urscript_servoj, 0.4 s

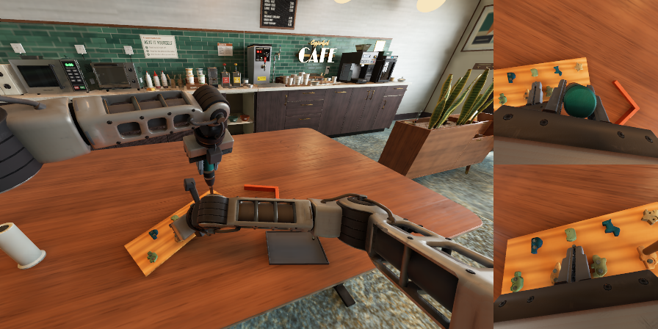R joints 65 14 -83 94 -147 56 48, 509 103 23, 56 48 -68, 65 -76 0, 2. L joints 103 7 -96 72 -101 87 -95, 566 19 169, 41 14 -90, 35 -94 1, 32. Torso joints 292. Base. Head -10 31. Camera 127 -16 430, 85 -15 -51, -18 -98 0
servoj([1.1349, 0.2410, -1.4564, 1.6354, -2.5594, 0.9788, 0.8296]) # right
rq_move(249) # right
servoj([1.8016, 0.1289, -1.6763, 1.2608, -1.7664, 1.5192, -1.6543]) # left
rq_move(180) # left
set_torso([0.292])
set_base([0.000, 0.000, 0.0000])
set_head([-0.1807, 0.5330])

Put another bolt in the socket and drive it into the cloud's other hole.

servoj([1.1305, 0.2380, -1.4662, 1.6188, -2.5399, 0.9852, 0.8213]) # right
rq_move(244) # right
servoj([1.7895, 0.1275, -1.6828, 1.2558, -1.7693, 1.5085, -1.6577]) # left
rq_move(203) # left
set_torso([0.291])
set_base([0.000, 0.000, 0.0003])
